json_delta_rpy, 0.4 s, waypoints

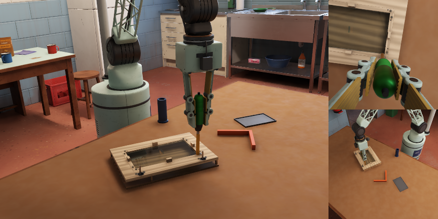R 129 -718 163, -2 0 -100, 100 6 -2, 31. Base. Camera -252 -1659 574, 26 90 -35, 95 -29 -5

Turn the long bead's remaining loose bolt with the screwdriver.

{"arm": {"position": {"x": 1.5, "y": -0.6, "z": 0.7}, "rotation": {"roll": -0.4, "pitch": -0.4, "yaw": 0.0}, "grip": 0.11}}
